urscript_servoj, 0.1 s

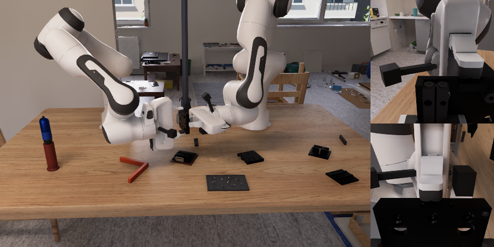R joints -44 51 62 130 58 58 -55, 470 -34 197, -33 94 3, 0 3 -100, 80. L joints 8 17 19 143 133 71 11, 488 0 198, 34 -94 0, -94 -34 -1, 22. Camera 1541 -49 631, -92 3 -38, 3 100 0
servoj([-0.7756, 0.8939, 1.0873, 2.2635, 1.0157, 1.0127, -0.9627]) # right
rq_move(1) # right
servoj([0.1346, 0.2983, 0.3325, 2.4899, 2.3229, 1.2416, 0.1951]) # left
rq_move(184) # left

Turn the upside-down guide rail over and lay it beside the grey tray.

servoj([-0.7745, 0.8940, 1.0860, 2.2641, 1.0148, 1.0105, -0.9631]) # right
rq_move(32) # right
servoj([0.1347, 0.2952, 0.3328, 2.4908, 2.3232, 1.2406, 0.1971]) # left
rq_move(136) # left
